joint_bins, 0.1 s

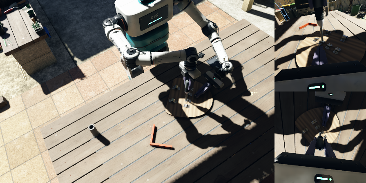R joints 94 10 -95 73 -85 87 -27, 515 -21 175, 0 0 -100, 100 -1 0, 31. L joints 43 25 -50 55 -66 67 -94, 532 48 28, 0 -89 -45, -100 0 -1, 2. Torso joints 362. Base. Camera 1113 -584 1287, -54 21 -81, 51 85 -12

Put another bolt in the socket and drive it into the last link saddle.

128 128 128 128 128 128 128 43 128 128 128 128 128 128 128 0 128 128 128 128
